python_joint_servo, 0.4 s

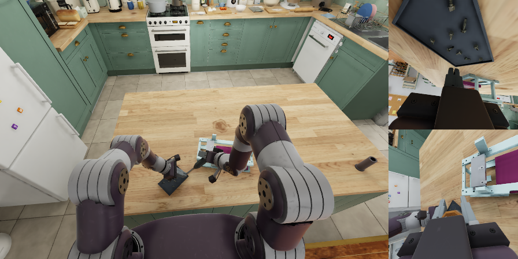R joints 0 18 59 103 -34 -50 46, 450 -94 186, 64 43 -64, 0 -83 -56, 35. L joints -4 49 61 55 76 41 24, 422 18 40, -1 -65 -76, 100 0 -1, 2. Torso joints 783. Base. Camera 20 -7 895, 64 -6 -76, -9 -100 0
right.servo_j([0.004, 0.310, 1.028, 1.805, -0.596, -0.881, 0.806])
right.gripper.move(0.035)
left.servo_j([-0.072, 0.858, 1.060, 0.959, 1.329, 0.723, 0.412])
left.gripper.move(0.002)
torso.move(0.783)
base.move(0.000, 0.000, 0.000)

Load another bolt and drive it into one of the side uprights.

right.servo_j([-0.007, 0.324, 1.034, 1.792, -0.581, -0.888, 0.803])
right.gripper.move(0.026)
left.servo_j([-0.071, 0.856, 1.061, 0.959, 1.332, 0.732, 0.409])
left.gripper.move(0.000)
